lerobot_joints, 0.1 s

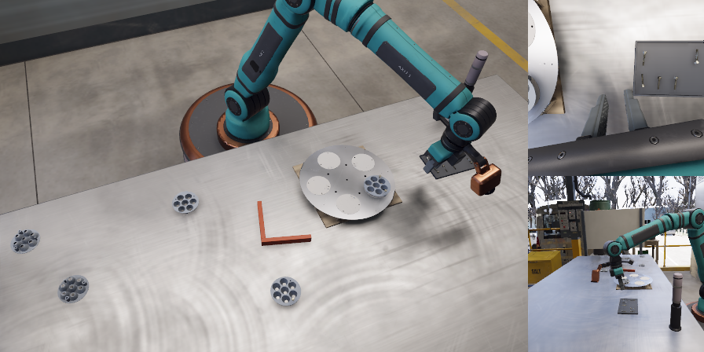R joints -47 20 89 3 82 14, 553 550 65, -16 -11 -98, -54 84 0, 24. Base. Camera 1384 88 1046, -63 -1 -78, -2 100 0
{"j1.pos": -47.4, "j2.pos": 19.9, "j3.pos": 89.0, "j4.pos": 2.5, "j5.pos": 82.4, "j6.pos": 13.8, "grip.pos": 22, "forward.pos": 0.0, "left.pos": 0.0, "turn_left.pos": 0.0}

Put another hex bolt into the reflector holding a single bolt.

{"j1.pos": -50.7, "j2.pos": 23.4, "j3.pos": 84.6, "j4.pos": 7.2, "j5.pos": 90.1, "j6.pos": 20.6, "grip.pos": 19, "forward.pos": 0.1, "left.pos": -0.1, "turn_left.pos": 0.0}
